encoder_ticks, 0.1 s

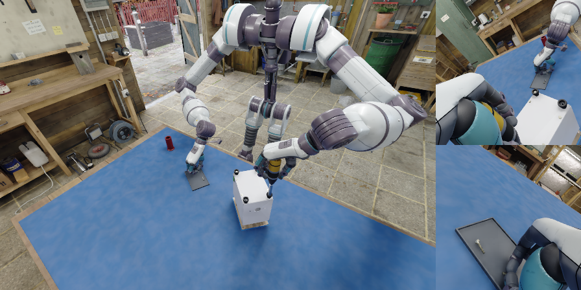R joints 34 41 -64 110 4 -71 73, 553 -123 2, 3 0 -100, 100 -9 3, 0, tips 24 49 132, 28 67 135, 8 53 89. L joints 44 58 -28 102 93 -77 -42, 610 327 316, 1 -3 -100, -35 94 -4, 25, tips 22 -34 153, 34 -77 154, 8 -82 154. Torso joints 566. Base. Camera 1087 480 843, -60 -49 -64, -60 80 -5
2432,2514,1319,3302,2098,1239,2876,0,24,49,132,28,67,135,8,53,89,2545,2710,1726,3209,3111,1167,1565,25,22,-34,153,34,-77,154,8,-82,154,566,0,0,2048

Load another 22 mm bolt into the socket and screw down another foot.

2439,2519,1320,3316,2105,1228,2874,1,25,51,132,28,65,134,8,54,86,2544,2709,1726,3208,3111,1167,1562,10,21,-66,141,31,-65,149,8,-61,145,566,0,0,2048
